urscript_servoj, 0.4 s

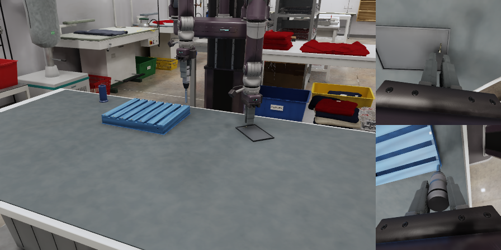R joints -28 28 42 108 -9 2 -48, 309 -58 192, 0 -1 -100, -100 9 0, 33. L joints 13 66 33 84 13 -2 99, 373 262 35, 0 1 -100, -82 -57 -1, 12. Torso joints 861. Base. Camera 1628 515 532, -85 -36 -38, -39 92 0
servoj([-0.4898, 0.4948, 0.7268, 1.8878, -0.1577, 0.0359, -0.8364]) # right
rq_move(165) # right
servoj([0.2232, 1.1480, 0.5713, 1.4622, 0.2333, -0.0423, 1.7204]) # left
rq_move(222) # left
set_torso([0.861])
set_base([0.000, 0.000, 0.0000])

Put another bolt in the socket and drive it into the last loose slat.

servoj([-0.4883, 0.4993, 0.7103, 1.9080, -0.1470, 0.0263, -0.8483]) # right
rq_move(255) # right
servoj([0.2234, 1.1466, 0.5737, 1.4613, 0.2316, -0.0424, 1.7219]) # left
